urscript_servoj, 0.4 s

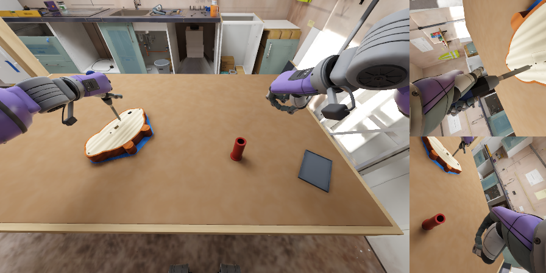R joints 113 68 -72 130 63 -72 16, 496 -216 994, 26 -29 -92, 76 65 0, 0, tips 17 40 106, 19 51 107, 6 43 71, -10 41 63. L joints 104 70 -84 94 24 -21 -14, 677 404 960, 76 53 -37, -56 83 4, 0, tips 64 -97 79, 21 -30 74, 5 -28 62, -11 -27 54. Torso joints 372. Base. Head 0 50. Camera 181 0 1246, 64 0 -77, 0 -100 0
servoj([1.9766, 1.1955, -1.2550, 2.2775, 1.0943, -1.2548, 0.2833]) # right
rq_move(255) # right
set_thumb([0.017, 0.040, 0.106]) # right
set_index([0.019, 0.051, 0.107]) # right
set_middle([0.006, 0.043, 0.071]) # right
set_ring([-0.010, 0.041, 0.063]) # right
servoj([1.8197, 1.2305, -1.4651, 1.6386, 0.4268, -0.3627, -0.2490]) # left
rq_move(255) # left
set_thumb([0.064, -0.097, 0.079]) # left
set_index([0.021, -0.030, 0.074]) # left
set_middle([0.005, -0.028, 0.062]) # left
set_ring([-0.011, -0.027, 0.054]) # left
set_torso([0.372])
set_base([0.000, 0.000, 0.0000])
set_head([0.0000, 0.8713])

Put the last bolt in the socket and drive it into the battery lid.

servoj([1.9627, 1.3206, -1.2000, 2.2345, 1.1500, -1.2677, 0.4158]) # right
set_thumb([0.018, 0.040, 0.106]) # right
set_index([0.019, 0.049, 0.106]) # right
set_ring([-0.010, 0.041, 0.062]) # right
servoj([1.8257, 1.2310, -1.4696, 1.6406, 0.4389, -0.3661, -0.2558]) # left
rq_move(254) # left
set_thumb([0.064, -0.096, 0.079]) # left
set_index([0.021, -0.031, 0.067]) # left
set_middle([0.005, -0.031, 0.058]) # left
set_ring([-0.011, -0.030, 0.050]) # left
